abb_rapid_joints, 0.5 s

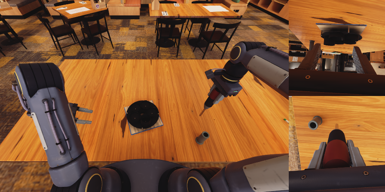R joints -6 4 -10 96 -19 79 -101, 391 -317 305, 1 2 -100, 99 17 1, 37. L joints 1 43 -61 103 58 94 17, 385 308 140, 15 -81 -57, 98 18 1, 60. Torso joints 480. Base. Head 0 50. Camera 50 0 729, 64 0 -77, 0 -100 0
T_ROB_R: MoveAbsJ [-5.9,3.7,-10.4,96.3,-19.3,78.8,-100.9], vmax, fine, tool0;
T_ROB_R: g_MoveTo 36.8;
T_ROB_L: MoveAbsJ [0.8,43.3,-61.1,102.6,58.4,93.6,16.7], vmax, fine, tool0;
T_ROB_L: g_MoveTo 59.6;
Set_torso [479.8];
Set_base [0.0,0.0,0.0];
Set_head [0.1,50.3];

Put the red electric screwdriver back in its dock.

T_ROB_R: MoveAbsJ [-4.4,-10.0,-11.6,108.8,-22.0,79.6,-103.3], vmax, fine, tool0;
T_ROB_R: g_MoveTo 0.6;
T_ROB_L: MoveAbsJ [0.8,43.4,-61.1,102.5,58.5,93.6,16.7], vmax, fine, tool0;
Set_base [0.0,0.1,0.0];
